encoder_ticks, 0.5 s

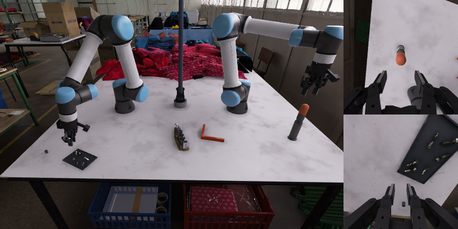R joints -28 12 121 137 102 60, 530 -574 78, -5 -21 -98, 100 3 -6, 27. L joints -54 -15 111 96 90 -39, 394 647 295, 0 0 -100, 26 -97 0, 60. Camera 1267 -17 686, -85 -3 -52, -3 100 -1
1732,2189,3429,3606,3210,2729,27,1437,1879,3305,3135,3071,1609,60

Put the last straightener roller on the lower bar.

1674,2263,3428,3823,3341,2659,27,1438,1879,3305,3135,3072,1609,60
